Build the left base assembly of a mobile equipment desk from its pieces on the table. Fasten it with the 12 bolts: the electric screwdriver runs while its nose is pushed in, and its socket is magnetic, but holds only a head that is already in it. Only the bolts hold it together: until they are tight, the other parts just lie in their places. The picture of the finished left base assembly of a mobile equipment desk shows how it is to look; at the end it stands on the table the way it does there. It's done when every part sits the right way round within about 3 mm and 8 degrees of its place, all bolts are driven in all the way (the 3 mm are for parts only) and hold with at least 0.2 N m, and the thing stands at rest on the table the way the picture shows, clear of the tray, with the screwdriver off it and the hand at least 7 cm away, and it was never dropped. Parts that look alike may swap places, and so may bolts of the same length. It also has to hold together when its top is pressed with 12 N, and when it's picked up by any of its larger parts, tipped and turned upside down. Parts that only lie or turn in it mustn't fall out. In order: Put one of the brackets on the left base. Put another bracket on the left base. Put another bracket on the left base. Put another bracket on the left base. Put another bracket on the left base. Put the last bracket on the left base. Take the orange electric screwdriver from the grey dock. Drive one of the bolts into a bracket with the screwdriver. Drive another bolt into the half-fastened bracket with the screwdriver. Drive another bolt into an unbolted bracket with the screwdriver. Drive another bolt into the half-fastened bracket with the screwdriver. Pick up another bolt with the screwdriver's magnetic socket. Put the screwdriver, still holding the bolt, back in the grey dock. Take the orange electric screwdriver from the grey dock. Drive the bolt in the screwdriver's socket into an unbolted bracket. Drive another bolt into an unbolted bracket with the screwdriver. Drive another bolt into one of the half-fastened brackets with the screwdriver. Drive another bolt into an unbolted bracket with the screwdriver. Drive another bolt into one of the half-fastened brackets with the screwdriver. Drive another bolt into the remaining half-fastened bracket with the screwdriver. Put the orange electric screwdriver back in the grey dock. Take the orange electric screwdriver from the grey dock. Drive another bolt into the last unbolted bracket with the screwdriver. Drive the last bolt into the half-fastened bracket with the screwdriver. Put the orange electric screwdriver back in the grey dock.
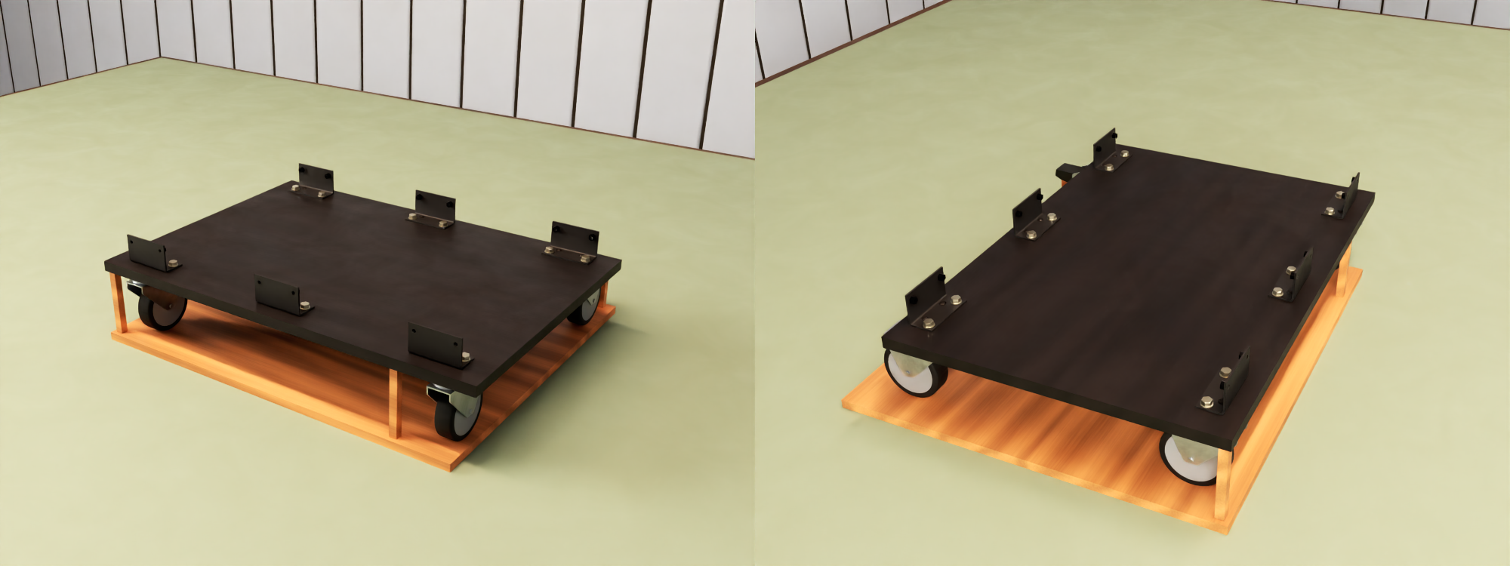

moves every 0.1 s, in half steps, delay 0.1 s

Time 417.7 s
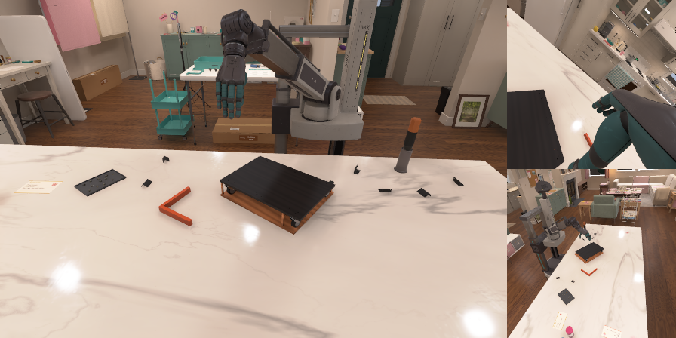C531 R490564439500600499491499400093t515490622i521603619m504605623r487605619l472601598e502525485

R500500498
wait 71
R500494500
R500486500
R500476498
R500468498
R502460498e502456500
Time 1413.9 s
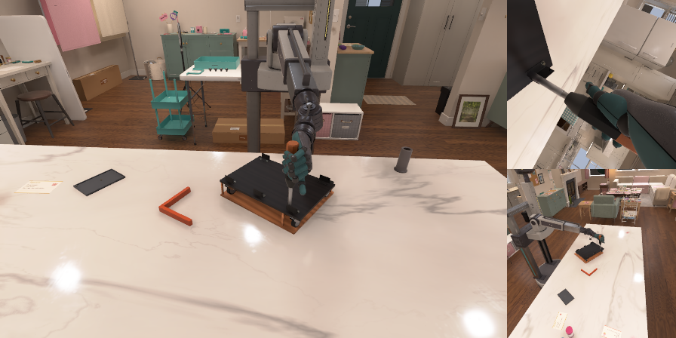C531 R515594396416530455550508414000t565596579i521541586m505533579r489531573l472539571e542567466

R500508498
hold
R498508500
R498508500
hold
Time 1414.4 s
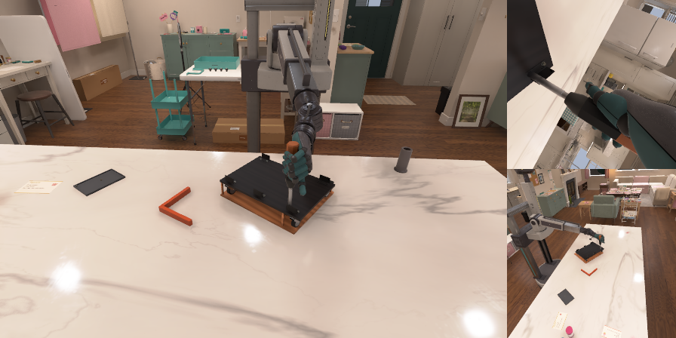C531 R515594396416530455550508414000t565596579i521541586m505533579r489531573l472539571e542568466

hold
hold
hold
R498502498
R498496498
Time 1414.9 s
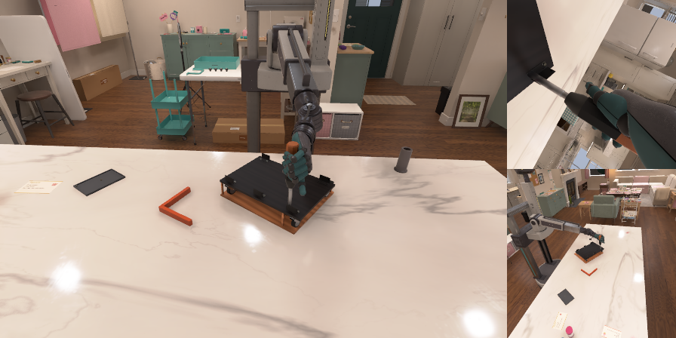C531 R515594396416530455550508414000t565596579i521541586m505533579r489531573l472539571e542568466

R498496498
hold
R498504500
R498508500
R498510500
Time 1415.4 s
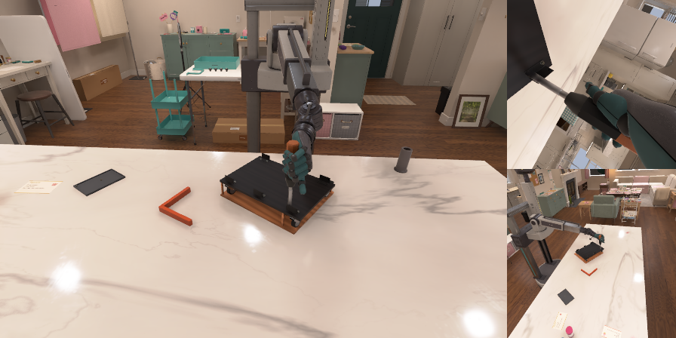C531 R515593396416530454550508414000t565596579i521541586m505533579r489531573l472539572e542567467

hold
R496506499
R496506499
hold
hold
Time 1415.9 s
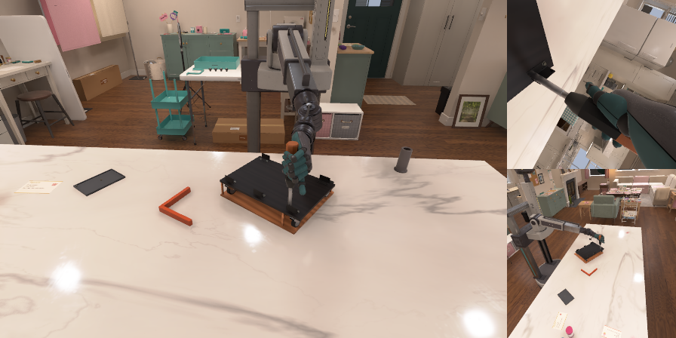C531 R515594396416530454550508414000t565596579i521541586m505533579r489531573l472539572e541568467

hold
hold
R498500498
R500496498
R500490500
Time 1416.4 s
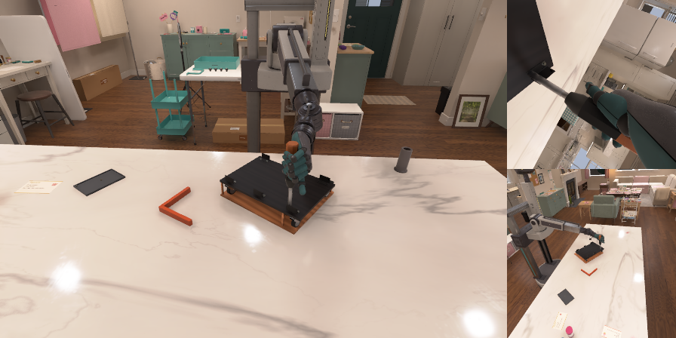C531 R515594396416531455550508414000t565596579i521541586m505533579r489531573l472539572e541567467

R498486500
R498480500
R500482500
R505486497
R509488494
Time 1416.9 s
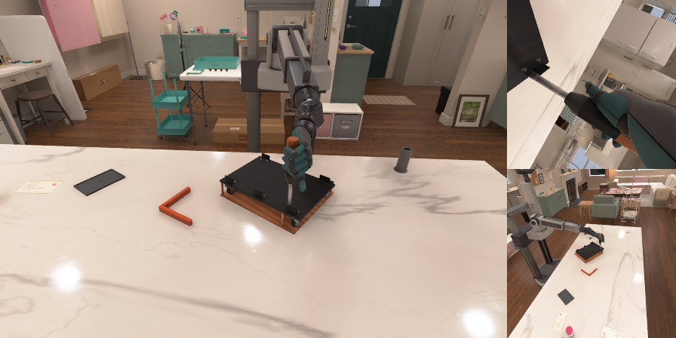C531 R515590396416530454550508414000t565596579i521541586m505533579r489531573l472539572e542565467

R516492488
R522498481
R522504481
R515506484
R506504492
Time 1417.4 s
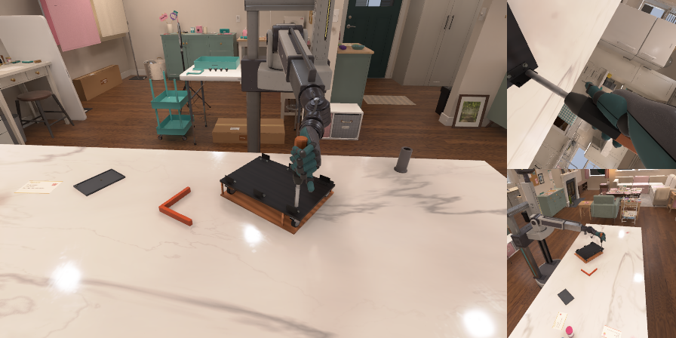C531 R520589392416529455550508413000t565596579i521541586m505533579r489531573l472539572e546564463

hold
hold
hold
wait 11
R498502500
R498508500
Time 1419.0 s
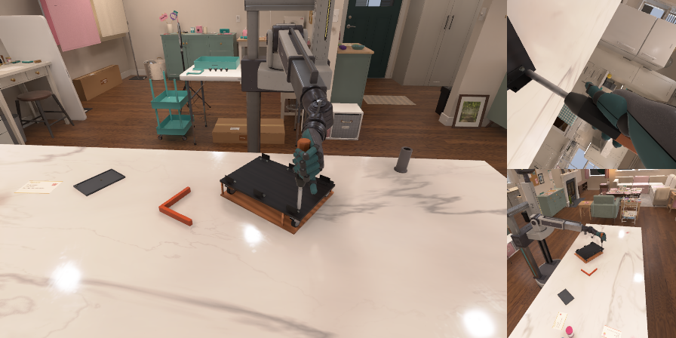C531 R521590391416529454550508414000t565596579i521541586m505533579r489531573l472539572e547564462

R496510501
R496510501
R498508500
R498506500
R498506498
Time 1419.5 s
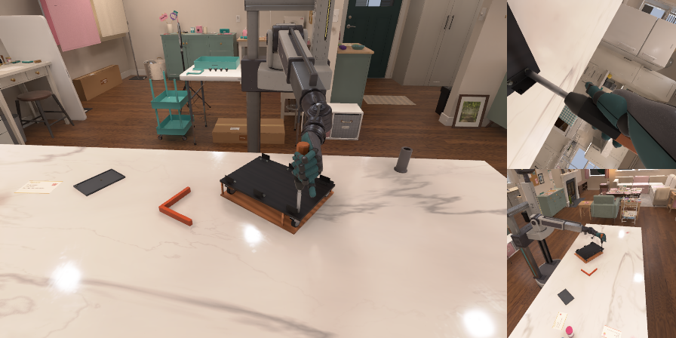C531 R521592392416529454550508414000t565596579i521541586m505533579r489531573l472539572e546567462

R498510498
R498512498
R498510498
R498510498
R498510500
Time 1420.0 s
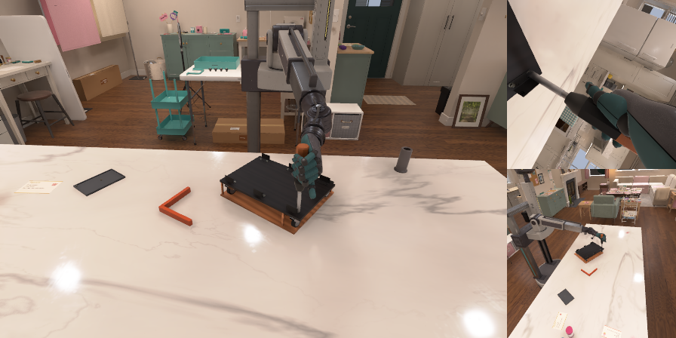C531 R521594392416530455550508414000t565596579i521541586m505533579r489531573l472539572e546567462

R496508501
R496508501
hold
R498508498
hold
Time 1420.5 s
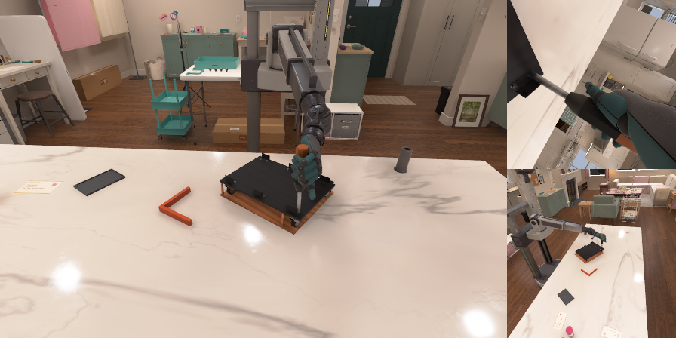C531 R521594392416530454550508414000t564596579i521541587m505533579r489531573l472539572e546568462

hold
hold
hold
hold
hold
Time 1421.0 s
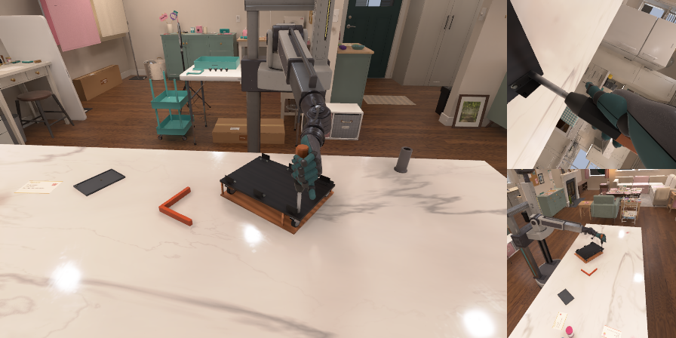C531 R521594392416531455550508414000t565596579i521541587m505533579r489531573l472539572e546568462

hold
hold
hold
hold
hold
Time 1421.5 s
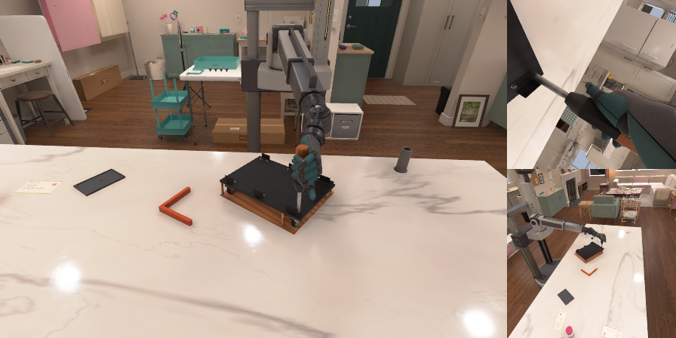C531 R521594392416531455550508414000t565596579i521541587m505533579r489531573l472539572e546568462

hold
hold
hold
hold
hold
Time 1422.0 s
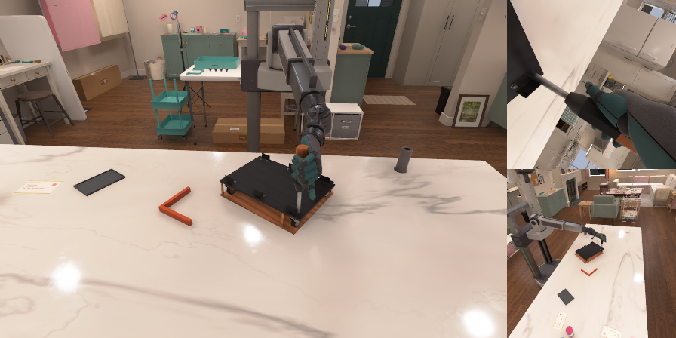C531 R521594392416531455550508414000t565596579i521541587m505533579r489531573l472539572e546568462

hold
hold
hold
hold
hold
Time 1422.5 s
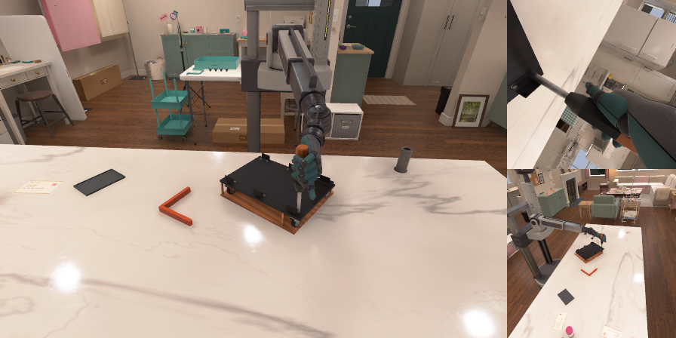C531 R521594392416531455550508414000t565596579i521541587m505533579r489531573l472539572e546568462

hold
hold
hold
hold
hold
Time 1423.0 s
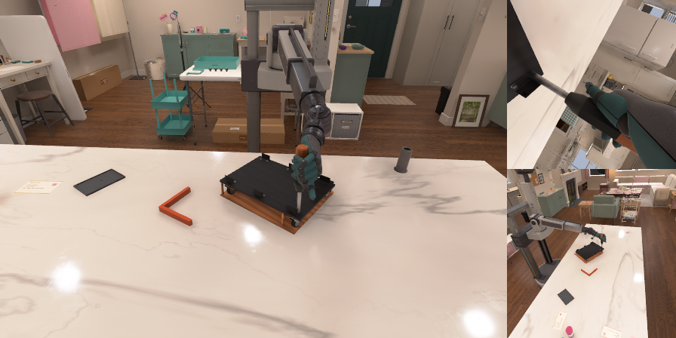C531 R521594392416531455550508414000t565596579i521541587m505533579r489531573l472539572e546568462

hold
hold
hold
hold
hold
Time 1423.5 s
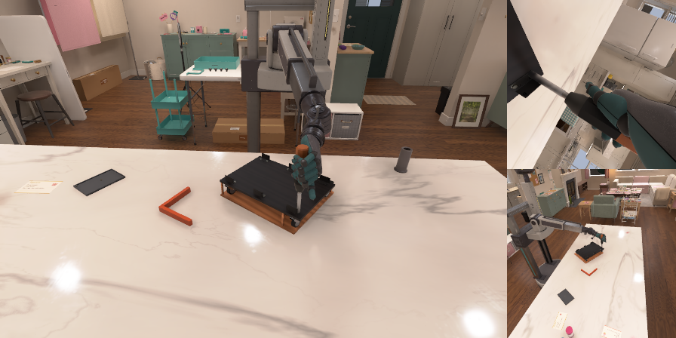C531 R521594392416531455550508414000t565596579i521541587m505533579r489531573l472539572e546568462

hold
hold
hold
hold
hold
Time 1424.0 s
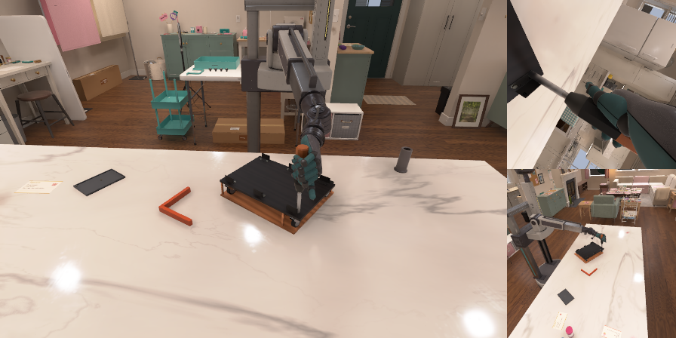C531 R521594392416531455550508414000t565596579i521541587m505533579r489531573l472539572e546568462

hold
hold
hold
hold
hold
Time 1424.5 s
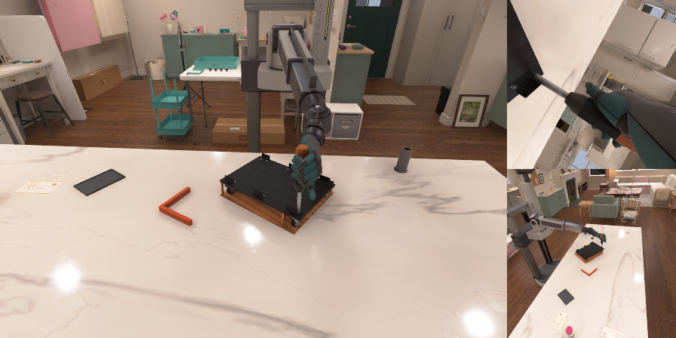C531 R521594392416531455550508414000t565596579i521541587m505533579r489531573l472539572e546568462

hold
hold
hold
hold
hold
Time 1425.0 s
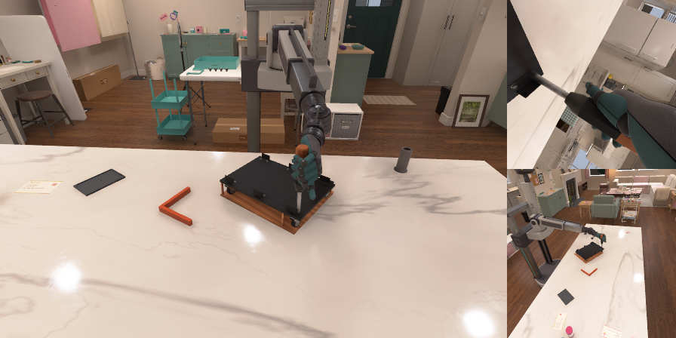C531 R521594392416531455550508414000t565596579i521541587m505533579r489531573l472539572e546568462

hold
R498502500
R498496500
R498484498
R500472498
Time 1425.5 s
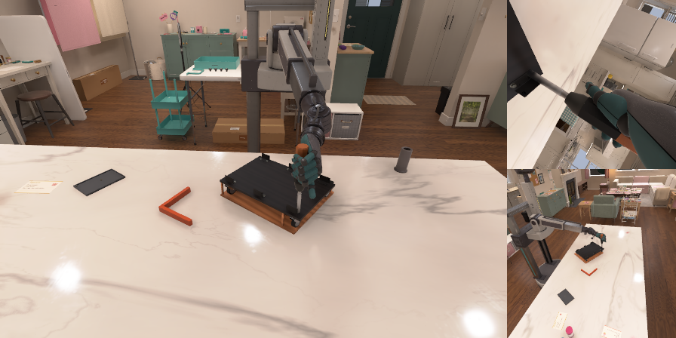C531 R521593392416531455550508414000t565596579i521541587m505533579r489531573l472539572e546567462

R508458506
R520452518
R542456533
R564466545500498500500
R576476553
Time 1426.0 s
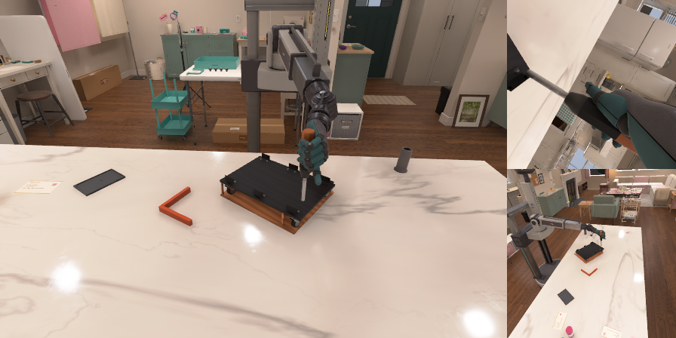C531 R526584395416530454550508414000t565596579i521541586m505533579r489531573l472539572e550559466

R582486553502498500500
R585490557
R586492560
R586494562
R585496559502498498500
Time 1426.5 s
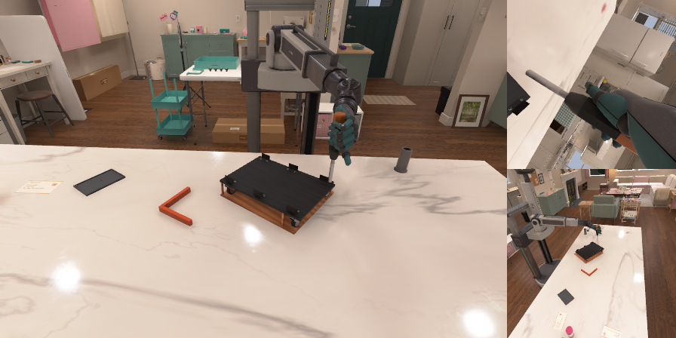C531 R548579411417529453551508415000t565596579i521541586m505533579r489531573l472539572e568555482

R586496560
R584494563
R582494563500500500500
R582496561
R583498559502500500500
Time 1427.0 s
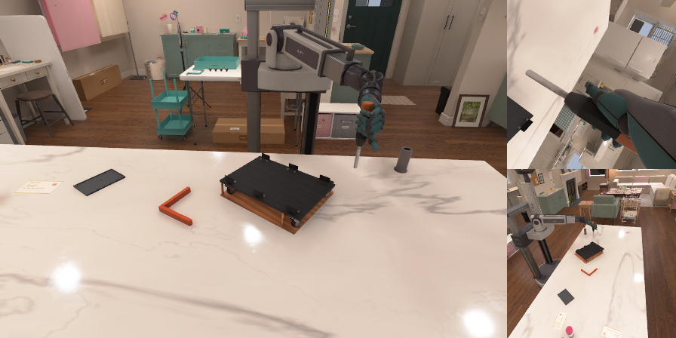C531 R572578428418529451553508415000t565596579i521541586m505533579r489531573l472539572e586554497

R586500560
R586498560502498498500
R586498560
R584500561
R584504561502500500500
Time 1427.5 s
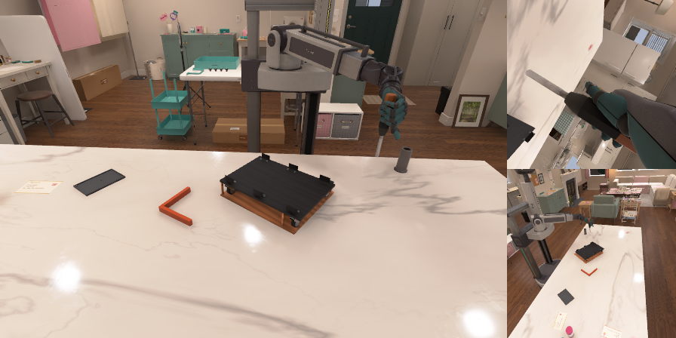C531 R595578445419530450554508416000t565596579i521541586m505533579r489531573l472539572e605553512

R585504559
R589502558502498500500
R587502556
R582506555
R573508549502500498500
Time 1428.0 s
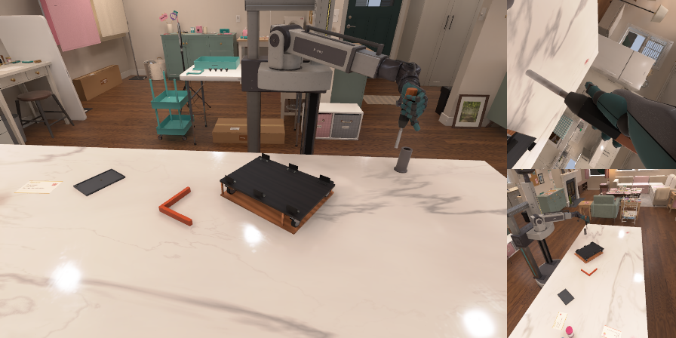C531 R619578461419529449555508417000t565596579i521541586m505533579r489531573l472539572e624554526

R565510541502498500500
R550510532
R536510523
R522508514502500498500
R510504508
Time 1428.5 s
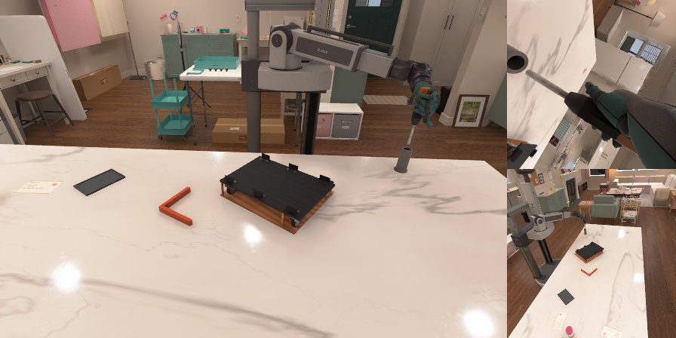C531 R635581472420529448556509418000t565596579i521541586m505533579r489531573l472539572e638556534

hold
hold
hold
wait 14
R498500498
R494502499
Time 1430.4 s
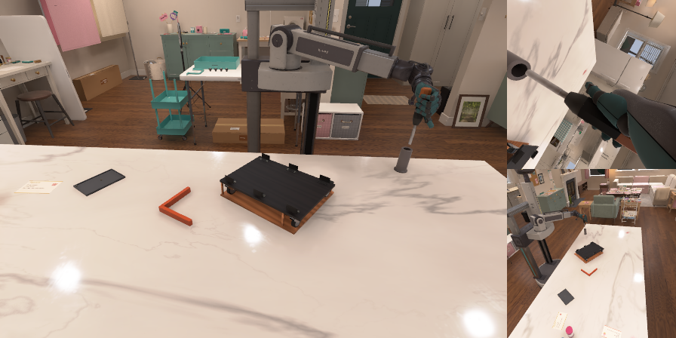C531 R637582473420530448556508418000t565596579i521541586m505533579r489531573l472539572e639556535

R491504498
R491508498
R493510495
R495510495
R495510497
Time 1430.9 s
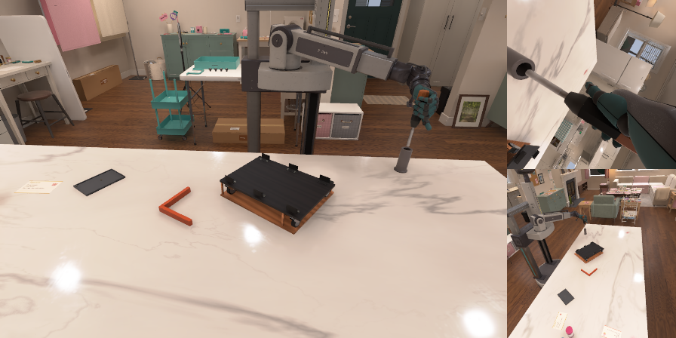C531 R635584473420530448556508418000t565596579i521541586m505533579r489531573l472539572e638558535

R496508499
R498508498
R498508498
R498508498
R498506498
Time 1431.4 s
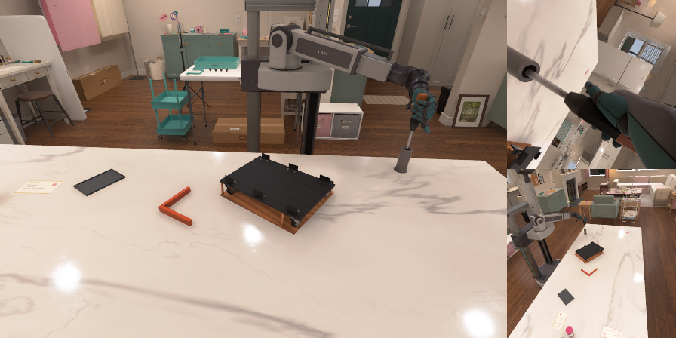C531 R635587473420530448556508418000t565596579i521541586m505533579r489531573l472539572e637560535

R498504498
hold
hold
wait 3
R498504500
R498514500
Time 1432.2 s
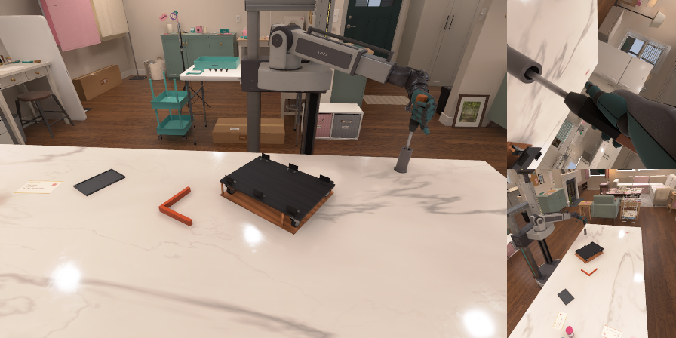C531 R635588473420530448556508418000t565596579i521541586m505533579r489531573l472539572e637562535

R498528500
R498542498
R498550498
R500552498
R500542498
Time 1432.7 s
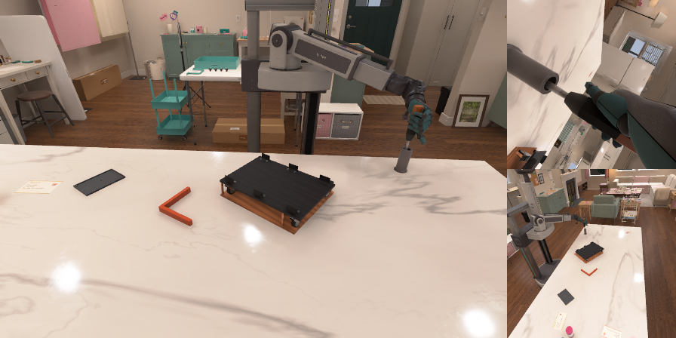C531 R635598473420529448556508418000t565596579i521541586m505533579r489531573l472539572e637569535

R498528498
R498512498
R498504498
hold
hold
hold
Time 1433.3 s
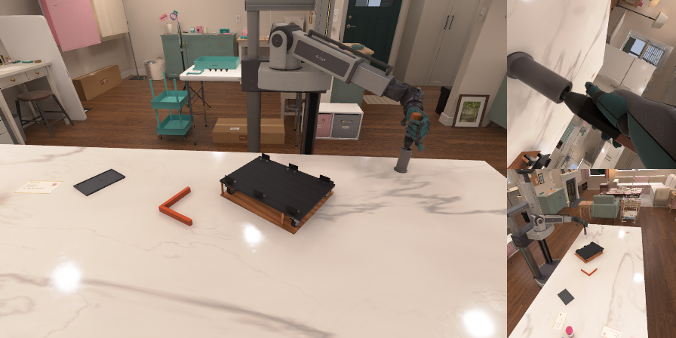C531 R635604473420530448556508418000t565596579i521541586m505533579r489531573l472539572e638575535

hold
R498500498
R500502498
R500506498
R500508500
R498510500
R498510498
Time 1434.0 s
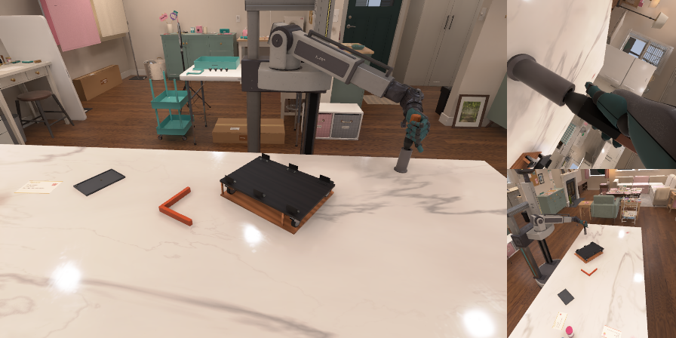C531 R635606473420530448556509418000t565596579i521541586m505533579r489531573l472539572e638576535

R498498498
hold
hold
hold
hold
hold
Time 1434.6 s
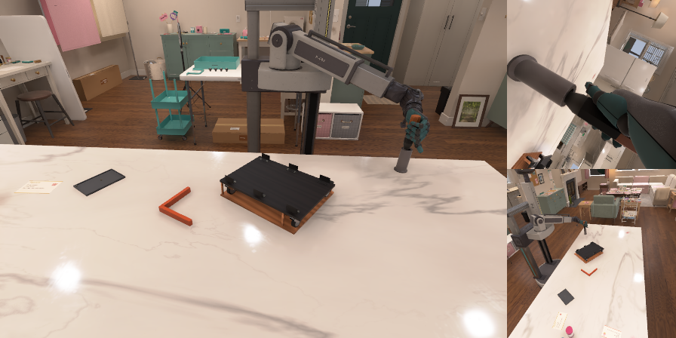C531 R635606474420530448556509418000t565596579i521541586m505533579r489531573l472539572e638577535

hold
R499498496
R500498490
R501498487
R503500493
R502500500
R501500504
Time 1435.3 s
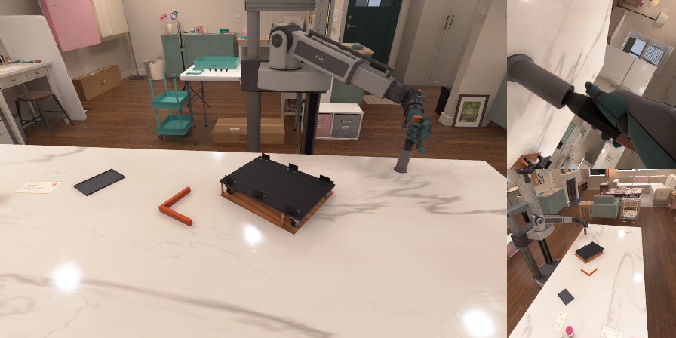C531 R635606472420530448556508418000t565596579i521541586m505533579r489531573l472539572e639577533

R499498504
R495498503
R492498502
R492498500
R493498495
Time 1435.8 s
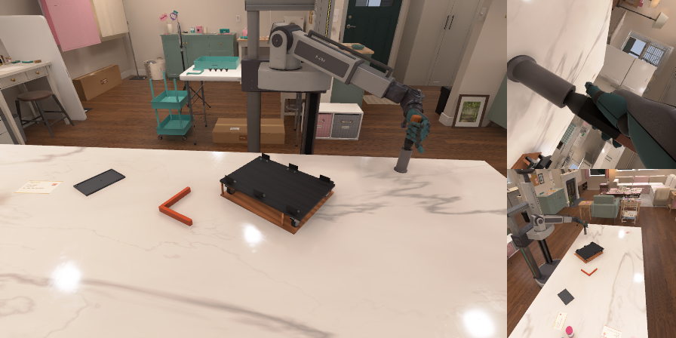C531 R635606473420530448556508418000t565596579i521541586m505533579r489531573l472539572e638577534

R496498493
hold
R499498496
R500498498
hold
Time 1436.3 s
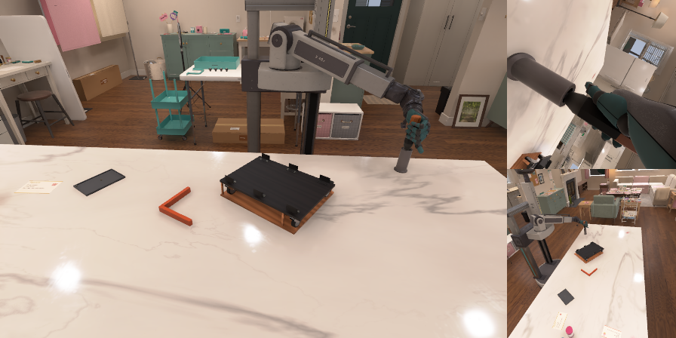C531 R635606472420530448556508418000t565596579i521541586m505533579r489531573l472539572e638577534

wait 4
R500500498
R500504498
R500506498
R500506498
R500506498
R498506498
